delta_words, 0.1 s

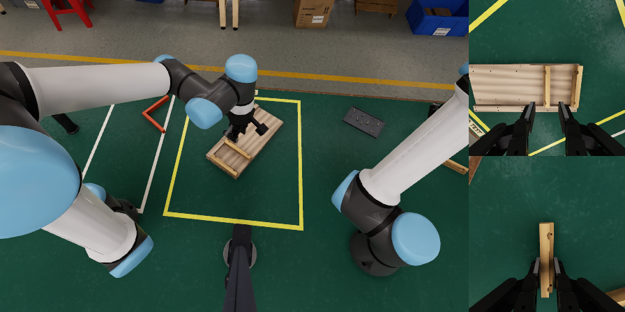R 782 816 566, 0 100 -1, 53 0 -85, 18. L 16 702 458, 0 100 1, -62 0 -78, 37. Camera 845, 0 88 47, 100 0 0

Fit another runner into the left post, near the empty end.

R up 2 close 8 L left 4 down 1 away 1 ccw 1
